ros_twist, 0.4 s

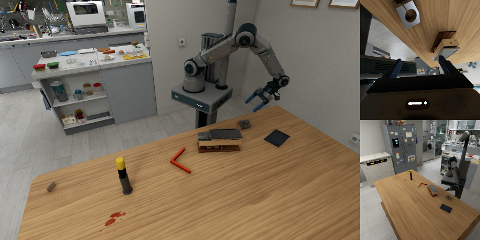R 6 408 182, 54 -45 -71, 67 74 4, 99. Base. Camera 1062 707 811, -62 -52 -59, -63 77 -2

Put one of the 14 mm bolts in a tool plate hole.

twist: {linear: {x: -0.026, y: 0.077, z: -0.026}, angular: {x: 0.59, y: 0.32, z: -0.96}}
gripper: {position: 0.059}
cmd_vel: {linear: {x: 0.000, y: 0.000}, angular: {z: 0.000}}
